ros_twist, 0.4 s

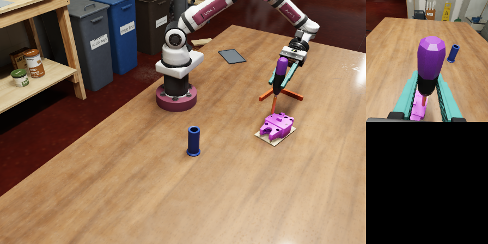R 396 19 960, -8 -87 -49, -100 10 0, 32. Camera 630 -968 1528, -42 68 -61, 85 53 0

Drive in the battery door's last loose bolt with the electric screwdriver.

twist: {linear: {x: 0.000, y: 0.000, z: -0.010}, angular: {x: 0.00, y: 0.00, z: 0.00}}
gripper: {position: 0.000}
